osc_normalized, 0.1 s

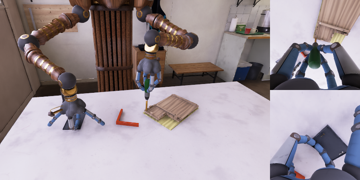R 720 -283 10, 0 0 -100, -99 16 0, 4, tips 0 -12 162, 146 0 158, 0 12 163, -146 0 158. L 664 132 188, 1 -3 -100, -3 100 -3, 29, tips 0 25 178, 24 0 178, 0 -24 178, -24 0 178. Base. Camera 1467 -108 629, -86 18 -48, 19 98 1

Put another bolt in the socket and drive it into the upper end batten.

[-0.001, -0.001, -0.004, 0.000, 0.000, 0.000, 0.96, 0.000, 0.000, 0.000, 0.000, 0.000, 0.000, 0.000, 0.000, 0.000, 0.000, 0.000, 0.000, 0.002, 0.001, -0.002, 0.000, 0.000, 0.000, 0.86, 0.000, 0.000, 0.000, 0.000, 0.000, 0.000, 0.000, 0.000, 0.000, 0.000, 0.000, 0.000, 0.000, 0.000, 0.000]
